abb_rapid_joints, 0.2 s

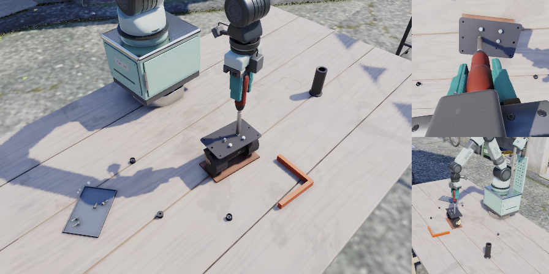R joints 2 24 0 115 0 41 -11, 425 -47 257, 0 0 -100, 14 -99 0, 34. Camera 879 -612 814, -51 49 -71, 70 71 -1
MoveAbsJ [2.4,24.0,0.0,114.6,0.2,41.4,-10.5], vmax, fine, tool0;
g_MoveTo 34.0;

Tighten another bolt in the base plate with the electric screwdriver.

MoveAbsJ [4.9,22.4,-0.2,114.2,0.5,43.4,-13.4], vmax, fine, tool0;
g_MoveTo 0.0;
